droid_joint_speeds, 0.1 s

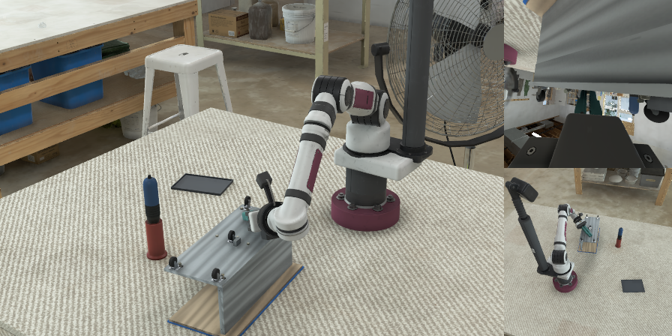R joints -14 61 74 -86 125 -75, 367 -75 137, -47 -79 -39, 86 -52 0, 5. Camera 1475 824 887, -71 -57 -41, -61 79 -3

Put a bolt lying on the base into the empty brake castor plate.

[0.00, -0.08, 0.05, -0.03, 0.04, -0.04, 0.95]
